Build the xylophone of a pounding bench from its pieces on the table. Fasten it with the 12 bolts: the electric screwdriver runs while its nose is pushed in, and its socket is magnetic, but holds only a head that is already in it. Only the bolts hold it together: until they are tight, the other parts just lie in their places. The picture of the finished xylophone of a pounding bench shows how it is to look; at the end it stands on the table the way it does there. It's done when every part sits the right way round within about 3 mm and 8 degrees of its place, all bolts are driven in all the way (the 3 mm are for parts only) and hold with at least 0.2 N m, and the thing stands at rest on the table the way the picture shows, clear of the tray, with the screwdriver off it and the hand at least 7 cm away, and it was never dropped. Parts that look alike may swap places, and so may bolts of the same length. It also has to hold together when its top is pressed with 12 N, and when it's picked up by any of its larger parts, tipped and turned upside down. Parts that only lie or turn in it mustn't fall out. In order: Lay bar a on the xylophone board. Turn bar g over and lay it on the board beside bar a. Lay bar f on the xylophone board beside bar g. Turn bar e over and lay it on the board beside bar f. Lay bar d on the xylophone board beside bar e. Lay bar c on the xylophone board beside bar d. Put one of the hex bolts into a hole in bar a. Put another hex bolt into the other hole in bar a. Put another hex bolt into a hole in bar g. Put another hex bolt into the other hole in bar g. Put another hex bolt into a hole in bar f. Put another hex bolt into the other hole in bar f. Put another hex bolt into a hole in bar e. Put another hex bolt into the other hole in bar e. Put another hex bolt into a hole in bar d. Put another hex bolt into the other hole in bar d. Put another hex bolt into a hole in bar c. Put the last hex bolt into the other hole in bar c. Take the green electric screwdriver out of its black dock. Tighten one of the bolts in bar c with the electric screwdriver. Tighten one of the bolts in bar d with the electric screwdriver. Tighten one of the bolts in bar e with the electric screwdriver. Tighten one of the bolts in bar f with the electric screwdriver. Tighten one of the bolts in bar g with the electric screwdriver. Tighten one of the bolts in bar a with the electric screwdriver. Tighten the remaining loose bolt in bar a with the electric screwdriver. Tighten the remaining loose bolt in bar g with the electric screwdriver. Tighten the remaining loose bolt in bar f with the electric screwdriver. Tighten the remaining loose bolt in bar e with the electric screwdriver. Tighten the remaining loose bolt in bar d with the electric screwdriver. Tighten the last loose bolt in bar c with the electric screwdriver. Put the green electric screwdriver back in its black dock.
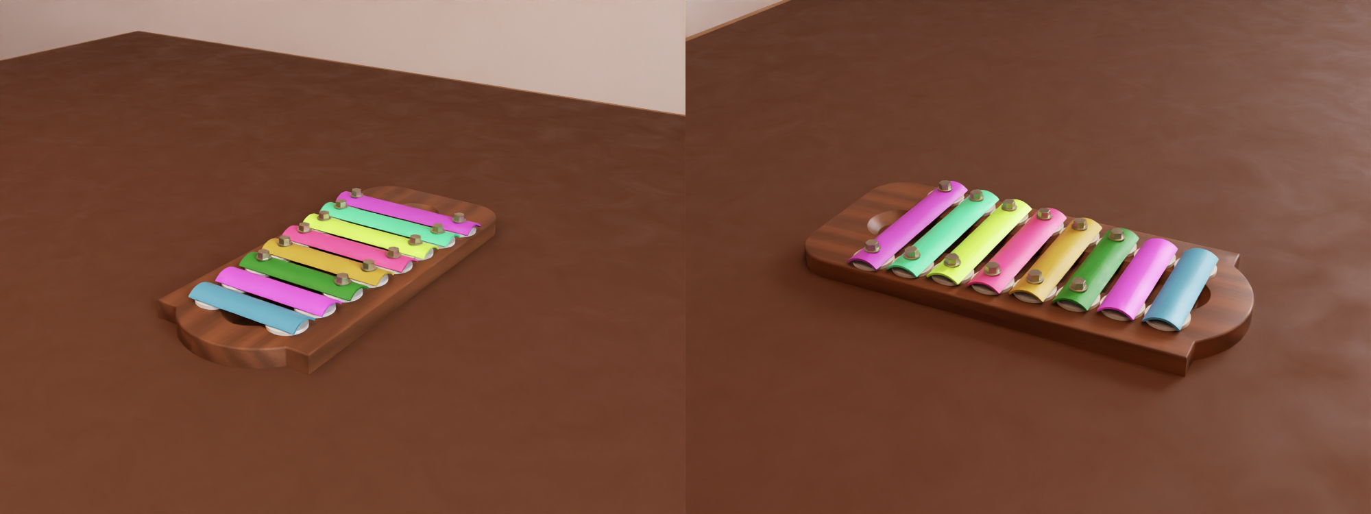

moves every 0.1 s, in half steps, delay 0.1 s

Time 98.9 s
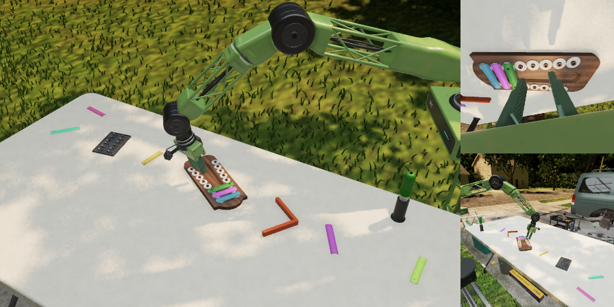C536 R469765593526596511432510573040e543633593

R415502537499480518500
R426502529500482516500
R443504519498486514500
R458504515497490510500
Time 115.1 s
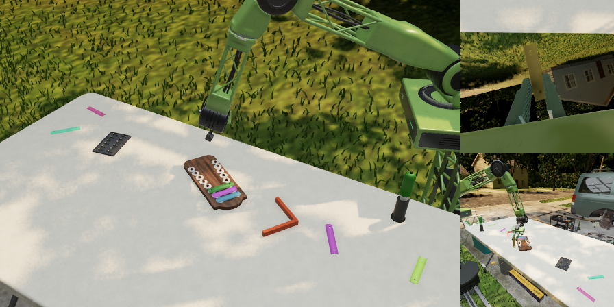C536 R487743652501550587400497503022e531604601

B490504519
B482508534
B475511547
B470514557
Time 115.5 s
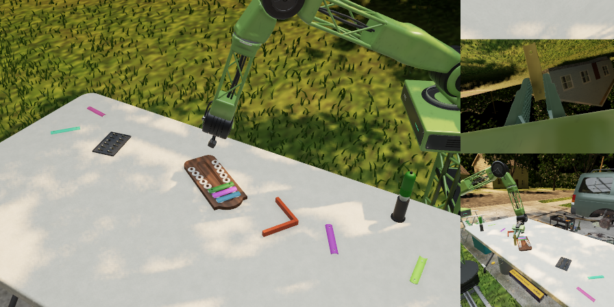C536 R489743638497550586400497498022e536604589

B467517565
B465520569
B467522569
B470523566
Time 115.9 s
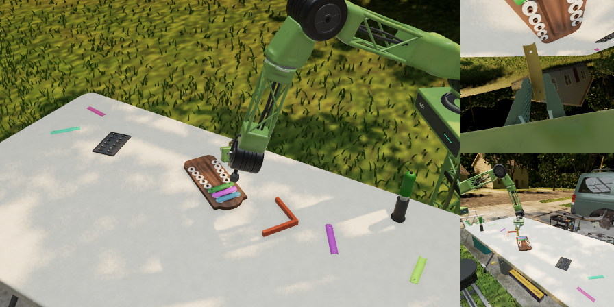C536 R502743587480550584402497478022e558604549

B474521559
B479519549
R499500504 B486515537
B492509523
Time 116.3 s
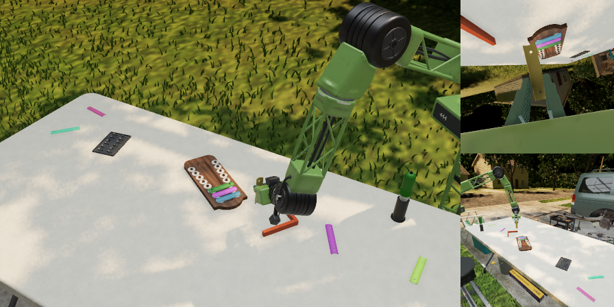C536 R523742539464550579408497461022e585604512

B497503509
hold
hold
hold
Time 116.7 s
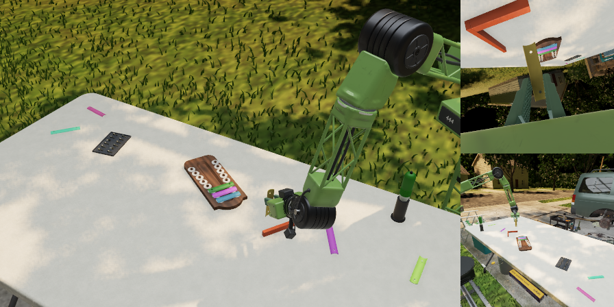C536 R528743529461550578410497457022e591604505

hold
hold
hold
hold
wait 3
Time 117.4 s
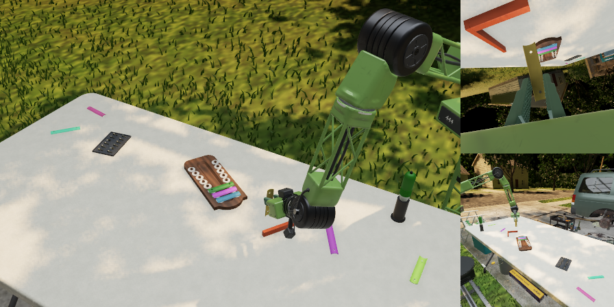C536 R528743529461550578410497457022e591604505

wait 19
R500504500
R499512504
R498524506
R497538510
R497544510500502500500
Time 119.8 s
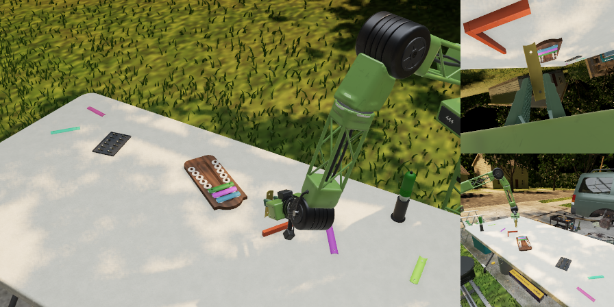C536 R528745530461550578410497457022e590606504

R497538510
R500530508
R498520506
R497514503
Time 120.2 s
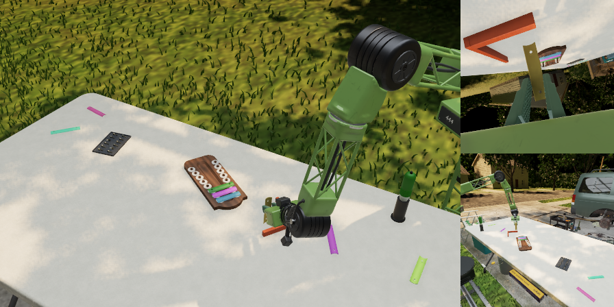C536 R527754532462550578409497458022e586614504

R498510501
R498508499
R500504500
hold
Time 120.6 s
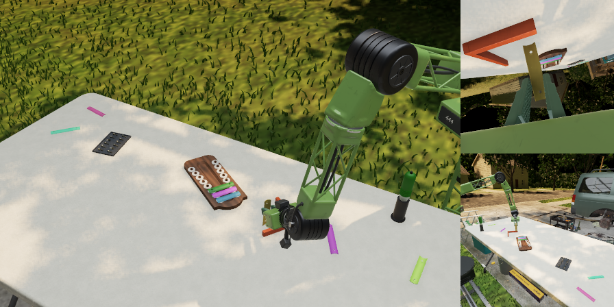C536 R527756533462550578409497458022e585615504

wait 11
R500502500
R505508497501498498500
R510518494
R508526492501498498500
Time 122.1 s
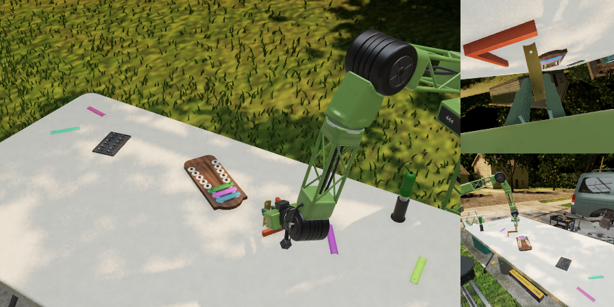C536 R528758532462550578410498457022e585617503

R507528490
R508516488
R508508486
R507504491
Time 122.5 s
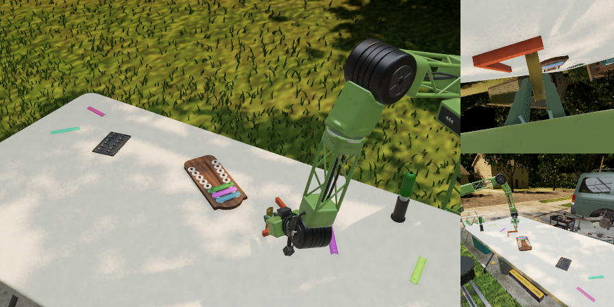C536 R529762530462550578410499456022e586620500

R503504497
R501504498498500499504
hold
hold
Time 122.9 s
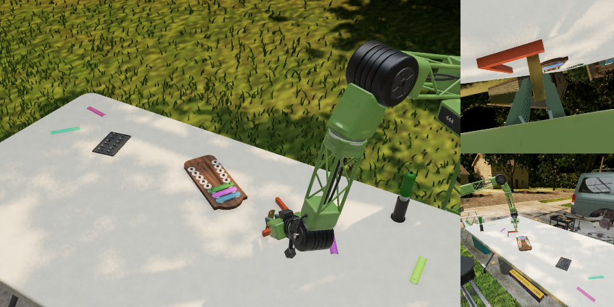C536 R530763529462550577410499456022e586621500

hold
hold
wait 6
R499504502500500500515
hold
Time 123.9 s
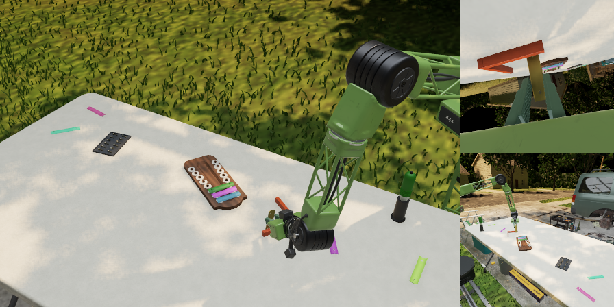C536 R530763529462550577410499456023e586621500

hold
R500498500
hold
R500502500495500496500
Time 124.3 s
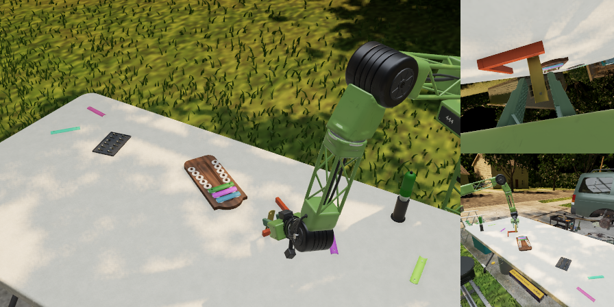C536 R530763529462550577410499456037e586621500

R500502500487500494500
R498502501482500491500
R498504501477500487500
R497506503471500486500
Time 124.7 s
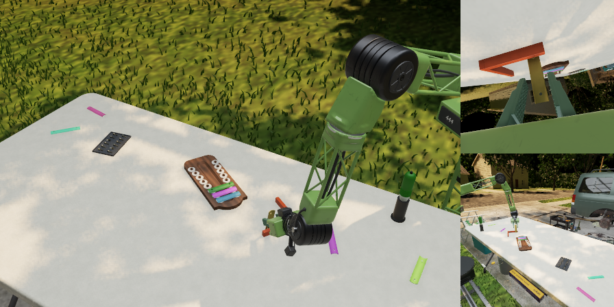C536 R530764529465560572410499456038e585615505

R498508506467500485500
R499508504465500484500
R500506500466500482500
R501504498466500482500
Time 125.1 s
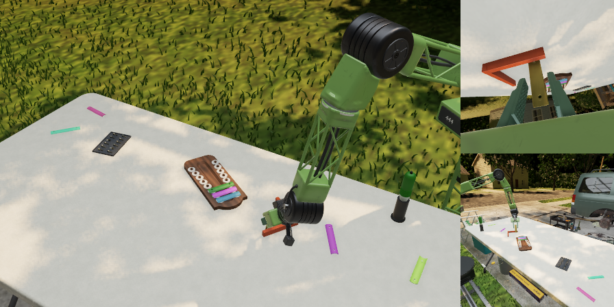C536 R529766530473579554410498457038e583605516

R500506500466500482500
R502508501466500482500
R502506501465500484500
R501504498469500485500
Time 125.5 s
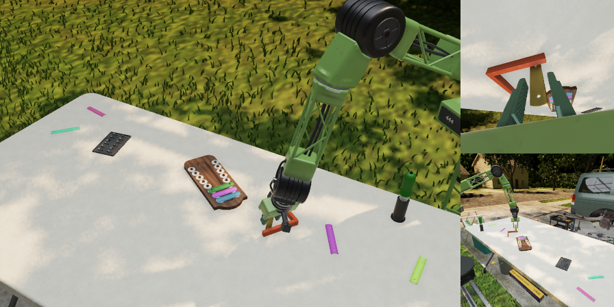C536 R530768529484593532410499457038e580600529

R499504498475500487500
R499506498478500488500
R501504498478500490500
R502502501480500490500
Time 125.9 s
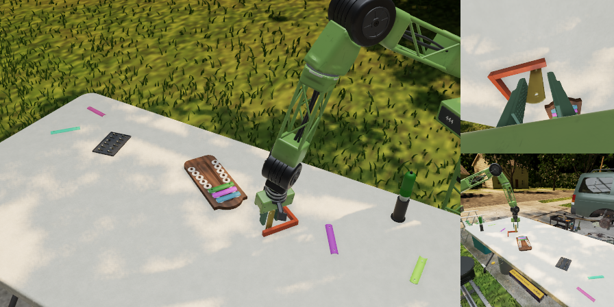C536 R530769528492599514410499457038e577598537

R502502499482500491500
R502502499480500490500
R502502501480500490500
R500502500480500490500
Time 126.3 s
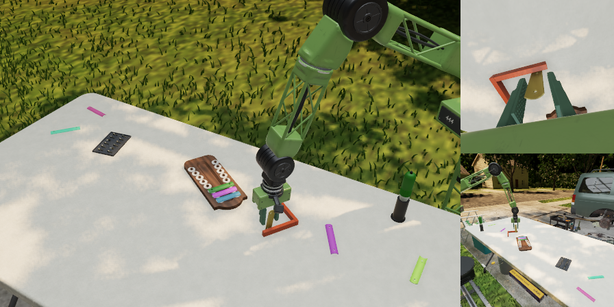C536 R530769528499600499410499457038e575599544

R501502498478500488500
R501502496475498487500
R501504496473498486500
R503504497469500485500
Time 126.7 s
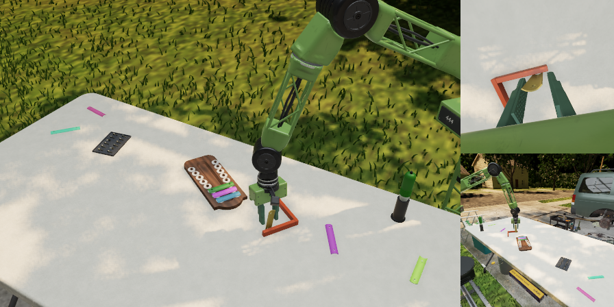C536 R530769528507599484410499457038e572600551

R503504497465500484500
R501502496465500484500
R501504496466500482500
R504504495467500483500
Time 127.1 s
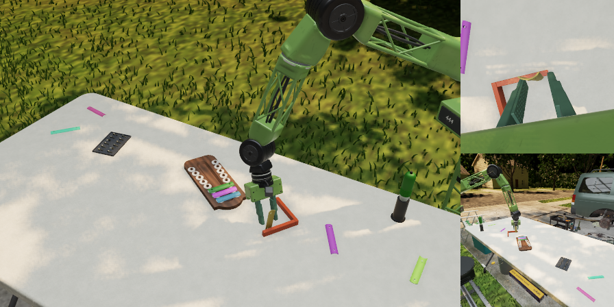C536 R530770527517591461410499457038e567606561

R501502496471500486500
R503502497478500490500
R502500499484500491500
R502500499489500495500
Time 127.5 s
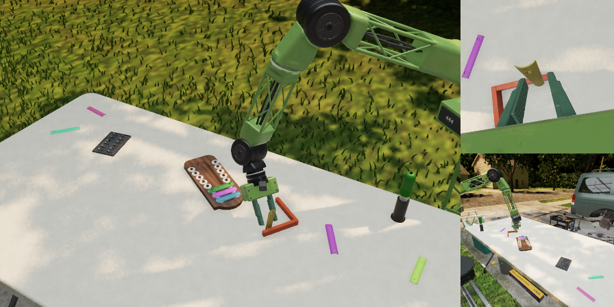C536 R531771525526577442410499457038e561616570

hold
hold
hold
hold
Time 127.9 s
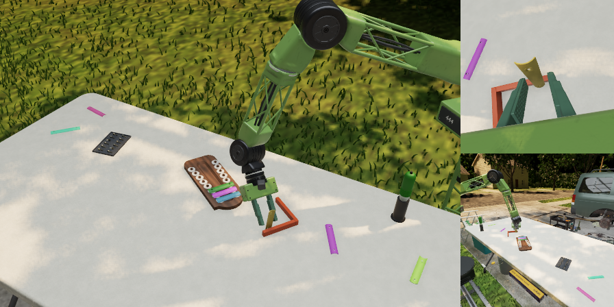C536 R531771525527575440410499457038e561617571

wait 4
R500500500500500500479
hold
hold
hold
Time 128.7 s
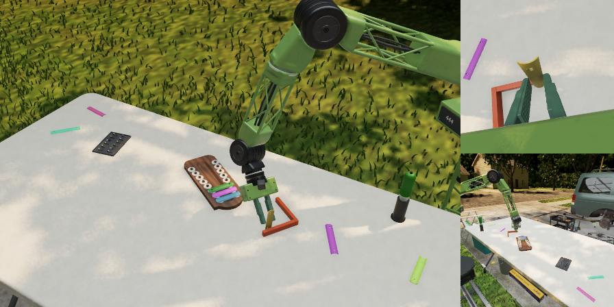C536 R531771525527575440410499457023e561617571

hold
R500500500500500500493
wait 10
R499490502502500499500
R498474506503502497500
R495464511507506496500
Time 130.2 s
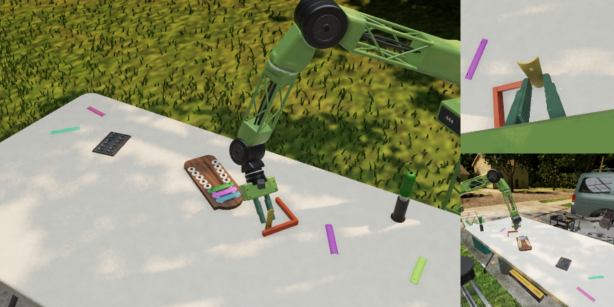C536 R531768526528575441409500458023e562614571

R491464516517512492500
R486464521524518490500
R480468528526520489500
R473474536527520487500
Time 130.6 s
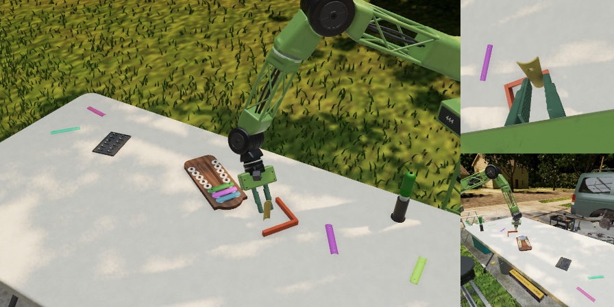C536 R528760531527582449405513471023e565605571

R470484541528520487500
R470492541528520487500
R470496541527520487500
R469498545527520487500
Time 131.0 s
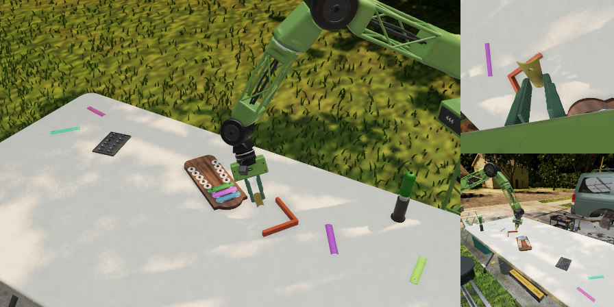C536 R521758541529588463404527490023e566604572

R470498548528520487500
R470500548528520487500
R471502546528522487500
R471502544528522489500
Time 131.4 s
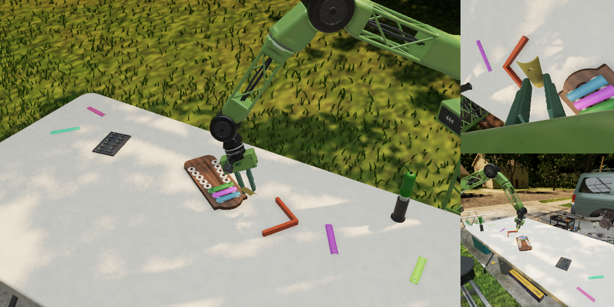C536 R515758552534591477408537512023e564607575

R472500542528520489500
R472500542527520487500
R473502544527520487500
R473502544528520487500
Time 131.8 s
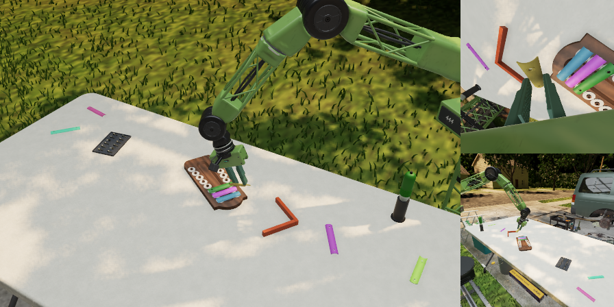C536 R509758562540591490416541535023e561613576

R471500546528520487500
R471504546527520487500
R471502546527520487500
R472504542528520487500
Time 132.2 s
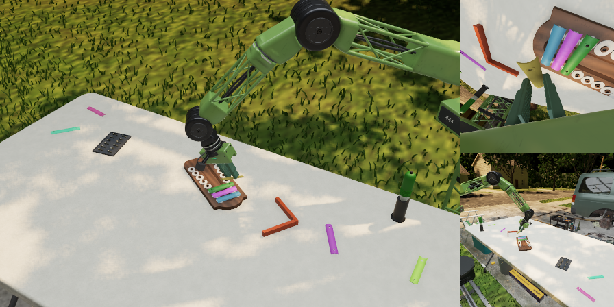C536 R503758573549587501427540556023e558624578

R470508540528520487500
R474514541527520487500
R479520540527520487500
R482528534526520489500
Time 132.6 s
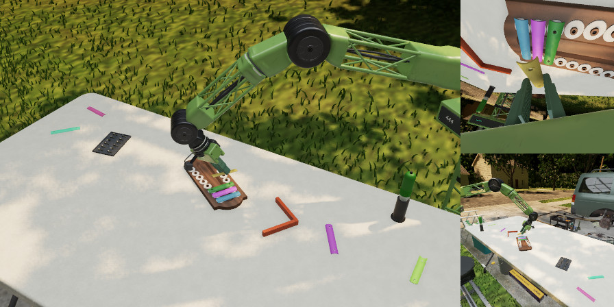C536 R497760582558581510442533574023e553639581

R484534529524518488500
R488536522519512491500
R489538516510506494500
R493530510504504499500
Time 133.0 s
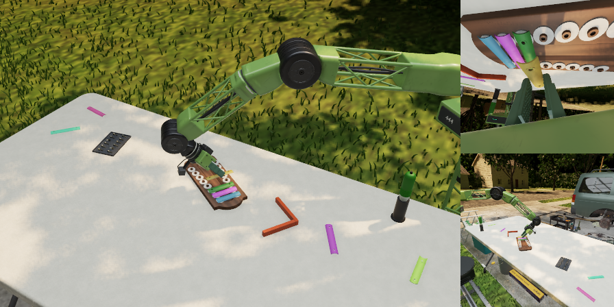C536 R495767587565575515451526583023e551653582

R493524509
R495518505500500500500
R497514503
R499510502
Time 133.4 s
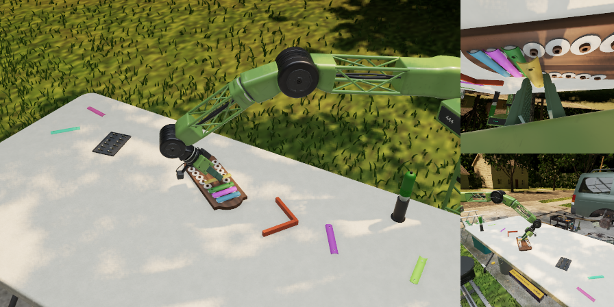C536 R493772589565574515452525584023e550662583

R499506502
R498506501
hold
R498502499
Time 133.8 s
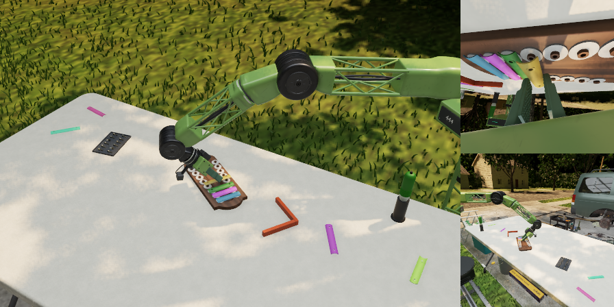C536 R493773589565575515452525584023e550664583

hold
hold
hold
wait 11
R500504500
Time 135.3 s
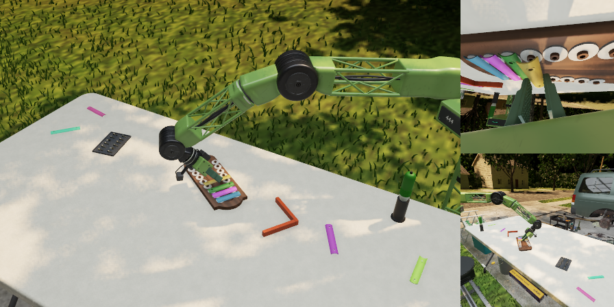C536 R493773589565575515452525584023e550664583

R499510502
R499510502
R499506502
R500504500
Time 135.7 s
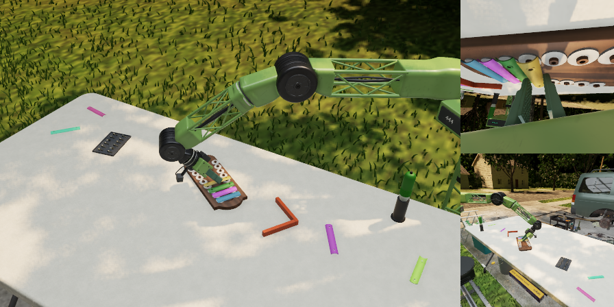C536 R493775589565575515452525584023e550666584

R500504500502500501500
hold
hold
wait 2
R500500500500500500514
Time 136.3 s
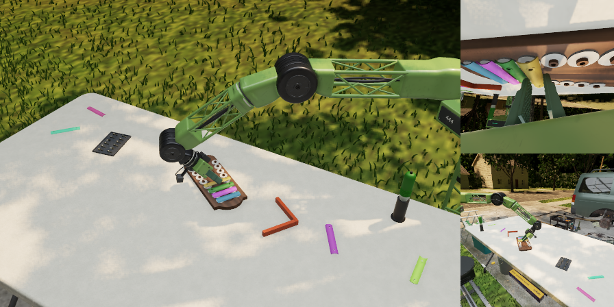C536 R493776589565575515452524584023e550666583

R500500500500500500505
hold
hold
hold
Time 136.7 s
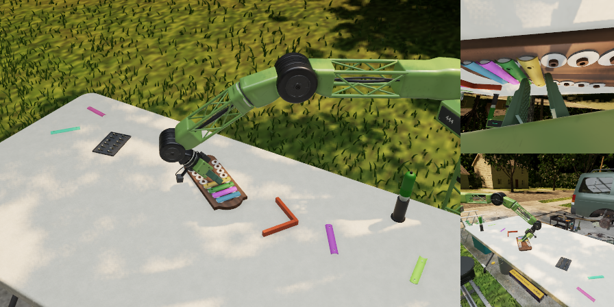C536 R493776589565575515452524584027e550666583

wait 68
R500498500
R500484500499502502500
R500470500501506504512
R501462498502514509500
R500466494505520512500
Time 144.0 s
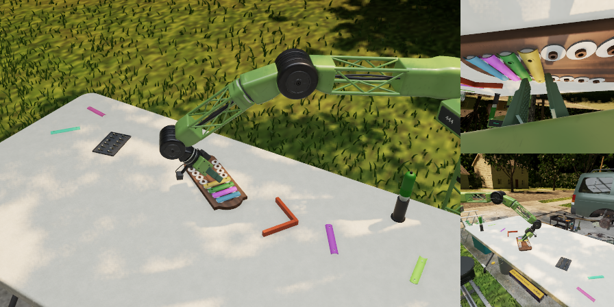C536 R493771589563576514455522586035e550658584

R492472483506526516500
R485480471505528518500
R479488463505530518500
R476492460507530519500
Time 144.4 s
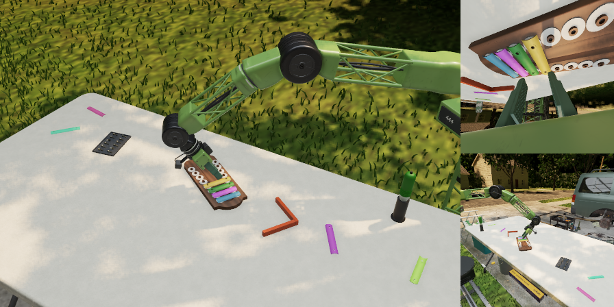C536 R491766586557582506468515594040e551649585

R475496462507530519500
R474498460505530520500
R476498460505528520500
R480498459507528519500
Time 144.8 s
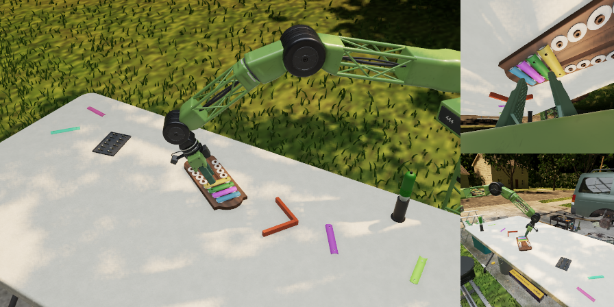C536 R485765575544590498492506599040e553641581

R480502461507530519500
R479502463505530520500
R480500461505530520500
R480502459507528519500
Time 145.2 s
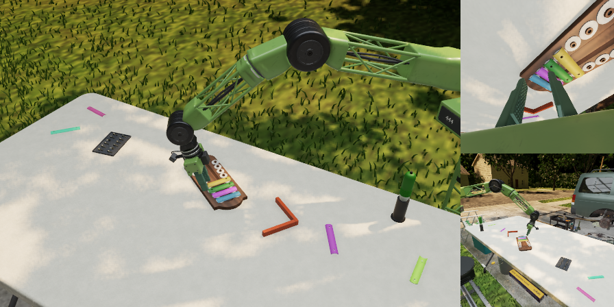C536 R481765567529595495514501599040e555634577

R481504464506526516500
R481500470504522516500
R487498478503516513500
R492500483502512509500
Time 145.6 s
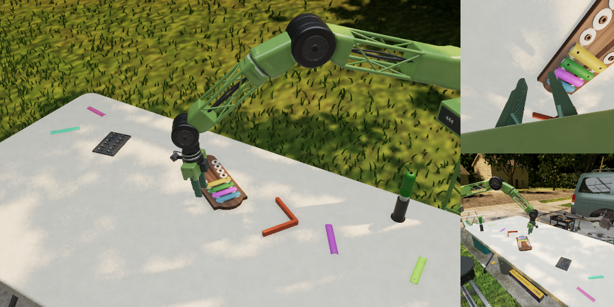C536 R477766559517598495532500595040e556630572

R496502493
R498500499501502502500
hold
R500498500500500500500
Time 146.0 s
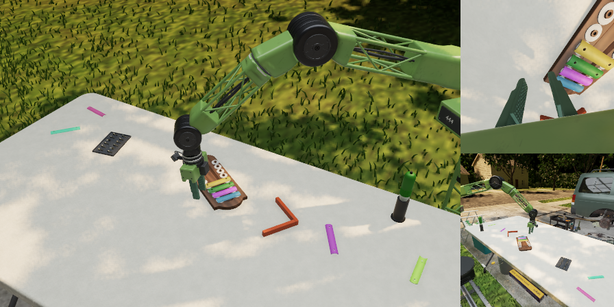C536 R476766558513599495537500593040e557629571

hold
hold
B501499500
B504496498
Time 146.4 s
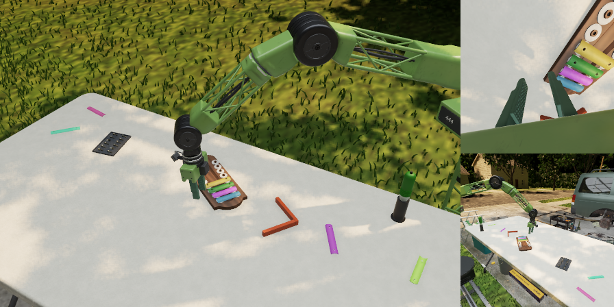C536 R476766558514599495537500593040e557629571

B509490496
R499502502 B513484493
B518478491
B523474489
